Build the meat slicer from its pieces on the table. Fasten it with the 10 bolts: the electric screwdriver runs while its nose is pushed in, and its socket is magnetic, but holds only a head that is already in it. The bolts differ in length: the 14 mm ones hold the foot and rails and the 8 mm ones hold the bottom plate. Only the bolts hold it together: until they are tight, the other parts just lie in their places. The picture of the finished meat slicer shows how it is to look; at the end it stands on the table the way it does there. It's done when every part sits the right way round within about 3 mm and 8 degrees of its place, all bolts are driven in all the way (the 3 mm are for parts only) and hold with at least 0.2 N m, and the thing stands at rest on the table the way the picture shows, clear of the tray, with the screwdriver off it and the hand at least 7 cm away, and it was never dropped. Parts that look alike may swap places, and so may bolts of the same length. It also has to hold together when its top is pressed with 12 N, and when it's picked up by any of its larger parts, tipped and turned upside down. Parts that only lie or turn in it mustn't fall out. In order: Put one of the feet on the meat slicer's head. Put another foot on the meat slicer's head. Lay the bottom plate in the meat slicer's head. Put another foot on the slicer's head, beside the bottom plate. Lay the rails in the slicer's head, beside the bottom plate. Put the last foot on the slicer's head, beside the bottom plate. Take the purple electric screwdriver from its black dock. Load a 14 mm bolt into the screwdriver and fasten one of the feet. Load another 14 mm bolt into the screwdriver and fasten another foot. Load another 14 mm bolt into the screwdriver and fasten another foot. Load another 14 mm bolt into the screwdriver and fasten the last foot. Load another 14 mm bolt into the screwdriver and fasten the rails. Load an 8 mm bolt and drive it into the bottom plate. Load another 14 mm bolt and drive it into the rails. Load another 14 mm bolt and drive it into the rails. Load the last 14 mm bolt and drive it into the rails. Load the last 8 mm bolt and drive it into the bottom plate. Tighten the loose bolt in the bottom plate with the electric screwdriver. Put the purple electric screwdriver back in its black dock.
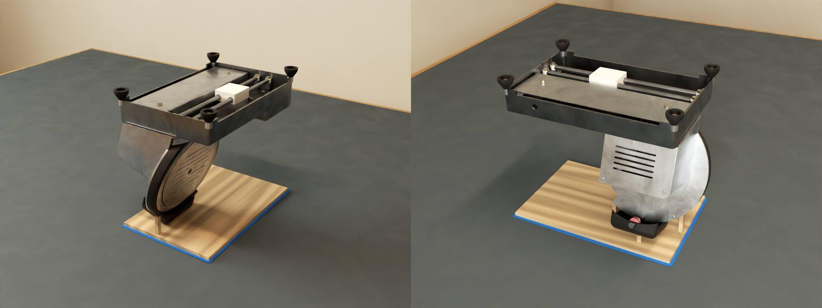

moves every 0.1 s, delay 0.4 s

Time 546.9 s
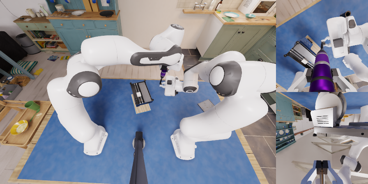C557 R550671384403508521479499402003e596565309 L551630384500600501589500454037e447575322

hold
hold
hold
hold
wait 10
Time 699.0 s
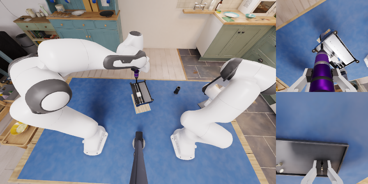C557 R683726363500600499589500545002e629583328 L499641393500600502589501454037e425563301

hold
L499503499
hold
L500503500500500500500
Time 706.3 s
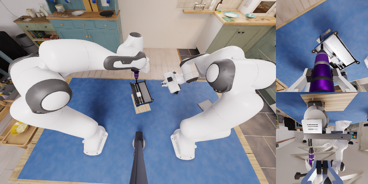C557 R553672384405527485516501401002e596567314 L499643393500600502589501455037e425563302

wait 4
L500502500
L500499500
L500498500
hold
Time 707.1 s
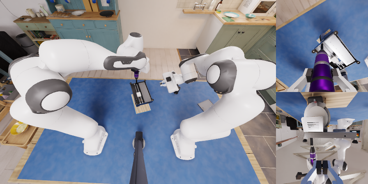C557 R551671384404526487513500401002e595567313 L499643393500600503589502454037e425563302

hold
hold
hold
hold
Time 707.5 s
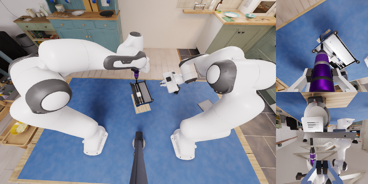C557 R551671384404526487513500401002e595567313 L499642393500600502589502454037e425563302

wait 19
L500498499
L500488499
L500477500
L502467500
L508466499
L523465497
L538468494
L548476493
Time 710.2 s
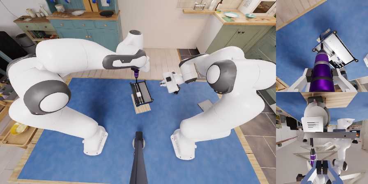C557 R551671384404526487513500401002e595567313 L499638392500600503589501454037e424563300

L552482492
L554487492499500499500
L554490492
L554493492
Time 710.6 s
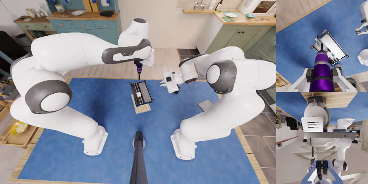C557 R551671384404526487513500401002e595567313 L508624391499600502589502454037e426563302

L552499492
L547509492
L537519495
L521523497499500499500
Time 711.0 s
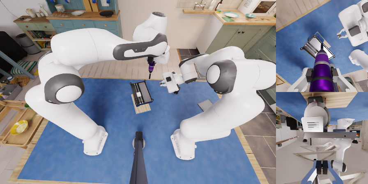C557 R551671384404526487513500401002e595567312 L530618388500600502589501454037e435567313

L508520498
L501510500
R500499500
hold
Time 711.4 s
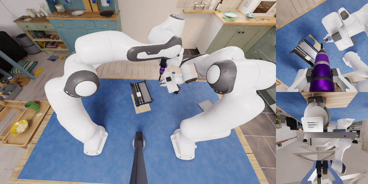C557 R551671384404526487513500401002e595567312 L549622385500600501589501454037e446574323

hold
hold
hold
hold
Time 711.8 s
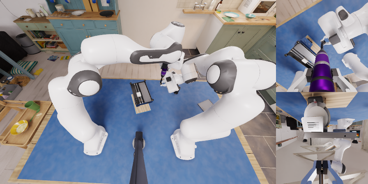C557 R551671384404526487513500401002e595567312 L551627384500600501589500454037e447575324

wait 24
L500500499
L500501498501500500500
L500502498
L500502498
L500502500
L500501500
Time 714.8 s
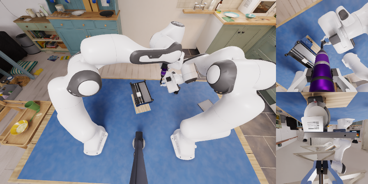C557 R551671384404526487513500401002e595567312 L551627384500600501589500454037e447575324

L500501500
L500502500
L500503500
L500504500
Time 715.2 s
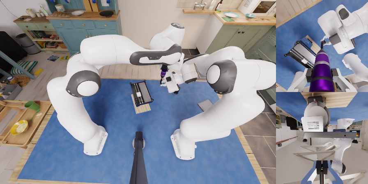C557 R551671384404526487513500401002e595567312 L551629384500600501589500454037e446575323

L500504500
L500505500
hold
hold
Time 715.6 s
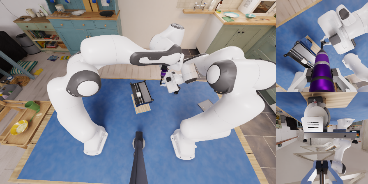C557 R551672384404526487513500401003e595567312 L551629384501600501589500454037e446575323

hold
L500502499
L500501500
L500500500
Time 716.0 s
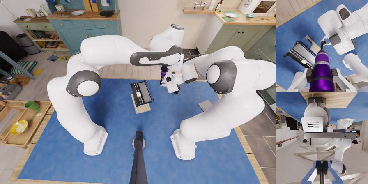C557 R551672384404526487513500401003e595567313 L551630384500600501589500454037e447575323

hold
hold
hold
hold
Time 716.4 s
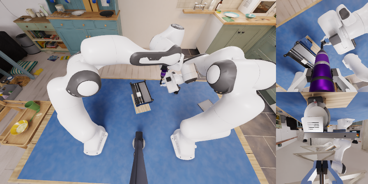C557 R551671384404526487513500401002e595567312 L551629384500600501589500454037e446575323

hold
hold
hold
hold
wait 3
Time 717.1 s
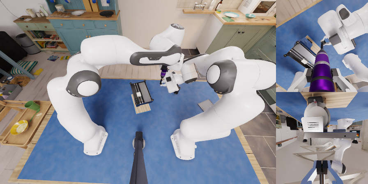C557 R551671384404526487513500401002e595567312 L551629384500600501589500454037e447575323

hold
hold
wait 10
L500500500
L500498500
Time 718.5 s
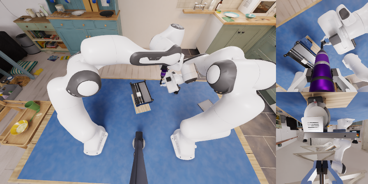C557 R551671384404526487513500401002e595567312 L551629384500600501589500454037e447575323

R500500500 L500499500
hold
hold
hold
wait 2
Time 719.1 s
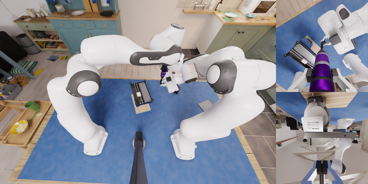C557 R551671384404526487513500401002e595567312 L551629384500600501589500454037e447575323

hold
L500498500
L500496500
L500495500
R500499500499500503500 L500495500
R499499499498500510500 L501496500
R499500499497500516500 L501497500
R499501500497500519500 L500498500
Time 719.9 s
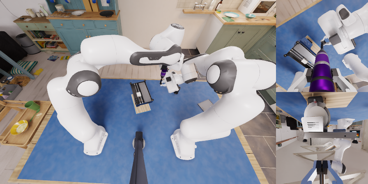C557 R551671384404526487513500401002e595567313 L551629384500600501589500454037e446575323

R499500501498500516500
R500500500499500509500
hold
R500500500
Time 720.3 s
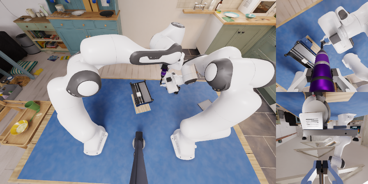C557 R550671383402514486514499401002e596569318 L551628384500600501589500454037e447575323

L500499500
hold
hold
hold
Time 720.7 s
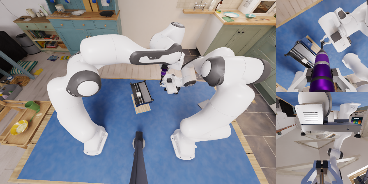C557 R550671384401500486514499401002e597572324 L551628384500600501589500454037e447575323

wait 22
L500500499
L500502499
L500502499
L500502500
L500501500
L500501500
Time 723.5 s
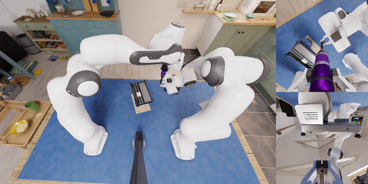C557 R550671384401500486514499401002e597572324 L551628384500600501589500454037e447575323

L500501500
L500502500
L500503500
L500504500
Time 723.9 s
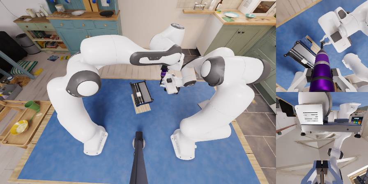C557 R550671384401500486514499401002e597572324 L551629384501600501589500454037e446575323

L500506500
L500506500
hold
hold
L500501500
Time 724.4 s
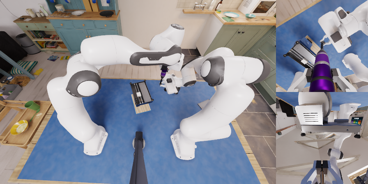C557 R550671384401500486514499401002e597572325 L551630384500600501589500454037e447575323

L500499500
L500499500
L500500500
hold
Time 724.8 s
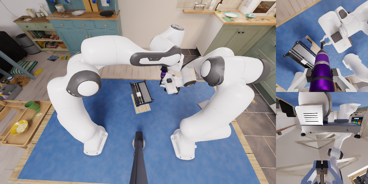C557 R550672384401500486514499401003e597572325 L551630384500600501589500454037e447575323

L500500500
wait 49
R500500500500500500519
hold
hold
hold
R504500501 L498493500
R513500502 L494482501
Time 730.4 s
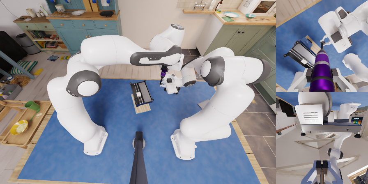C557 R550671384401500486514499401002e597572325 L551630384500600501589500454037e447575323

R524501502503498499500 L482476503
R533504501507493496500 L465480506
R538506499511490494478 L450489509
R541508497512488493500 L444498510
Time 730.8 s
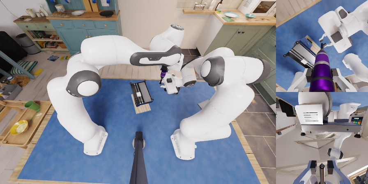C557 R551671384401500486514499401021e597572325 L551630384500600501589500454037e446575323

R542510495513488492500 L444504509
R542511493513488492500 L444509509
R542512492513488492500 L451516508
R542512492513487492500 L464525506
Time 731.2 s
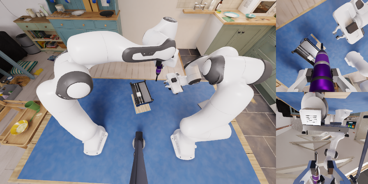C557 R563672384402506479522507403017e601573326 L538623386501600502589500454037e439569317

R542512492513487492500 L480530503
R542513492513487492500 L491527501
R541513492513488492500 L498519500
R541513492513488492500 L500509500
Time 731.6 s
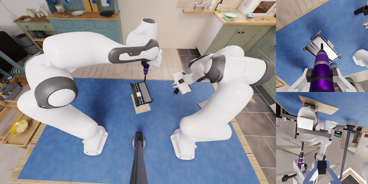C557 R581677381409522466539522410000e604574327 L515627390501600502589500454037e429564306

R542513492513488492500 L501501500
R542513491513487492500
R542513491513487491500
R541513492513488491500
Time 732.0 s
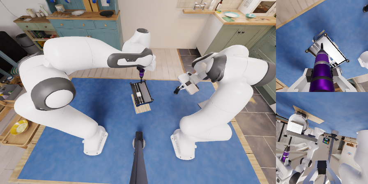C557 R598682378419538456556532424000e606575327 L510638391500600501589500454037e428564305

R541513492513488492500
R542514492513488492500
R542513492513487491500
R542513492513488491500
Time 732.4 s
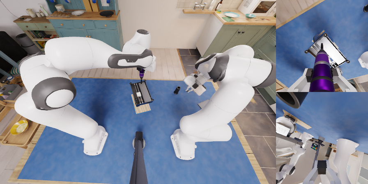C557 R615687375432555452572538442000e608574326 L510639391500600501589500454037e428564305

R542513492514488492500
R542513492514488492500
R542513493514488491500
R542513493513488491500
